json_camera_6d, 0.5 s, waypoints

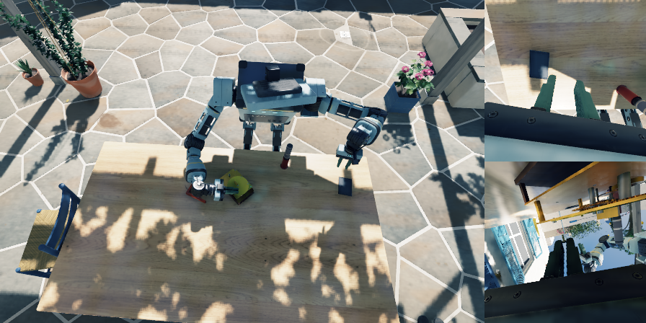R -33 162 1434, 97 8 22, -4 -87 49, 6. L 510 20 1317, -1 62 78, -95 -25 18, 30. Base. Camera 2187, 0 -50 -86
{"right": {"position": [-0.033, 0.162, 1.434], "rotation": [-0.229, 0.488, 0.842, -0.036, -0.869, 0.494], "gripper": 0.006}, "left": {"position": [0.510, 0.020, 1.317], "rotation": [-0.305, 0.742, -0.597, -0.952, -0.248, 0.179], "gripper": 0.030}, "base": [0.000, 0.000, 0.000]}

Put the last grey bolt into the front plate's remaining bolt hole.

{"right": {"position": [-0.033, 0.168, 1.444], "rotation": [-0.233, 0.485, 0.843, -0.038, -0.871, 0.491], "gripper": 0.000}, "left": {"position": [0.510, 0.020, 1.318], "rotation": [-0.305, 0.742, -0.596, -0.952, -0.248, 0.179], "gripper": 0.030}, "base": [0.000, 0.000, 0.000]}
